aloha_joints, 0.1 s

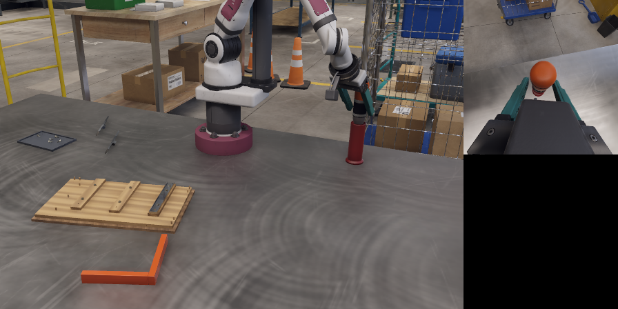R joints -73 25 118 36 59 -144, -36 378 913, -58 19 -80, 31 95 0, 50. Camera 1176 582 1318, -82 -39 -41, -42 91 -1
[-1.267, 0.431, 2.053, 0.624, 1.031, -2.509, 0.63]

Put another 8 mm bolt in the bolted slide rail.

[-1.246, 0.401, 2.050, 0.583, 1.068, -2.499, 0.63]
